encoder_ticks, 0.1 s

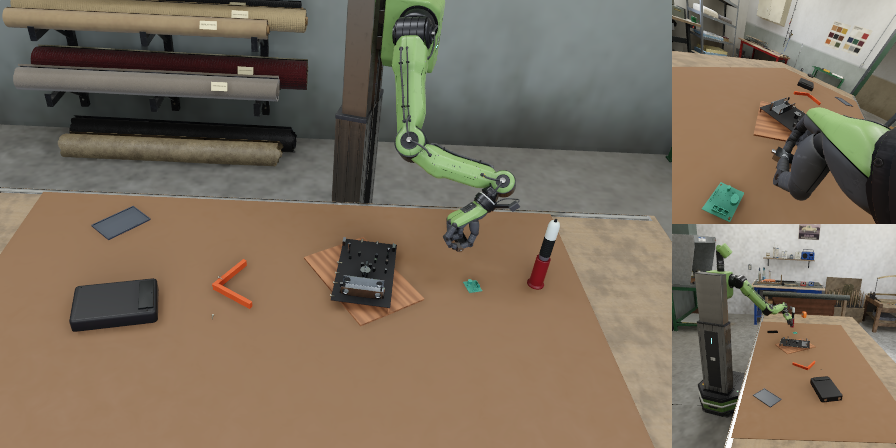R joints 10 43 75 -114 136, 330 -593 857, -2 -30 -95, -86 -48 16, 2, tips 18 35 106, 18 58 108, 6 45 62, -11 43 56. Torso joints 748. Base. Camera 343 -2006 1953, -20 77 -60, 96 28 4
2160,2538,2897,750,3590,2,18,35,106,18,58,108,6,45,62,-11,43,56,748,0,0,2048

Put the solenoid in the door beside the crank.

2154,2544,2885,751,3599,0,18,42,103,20,50,103,6,45,62,-10,43,56,748,0,0,1972
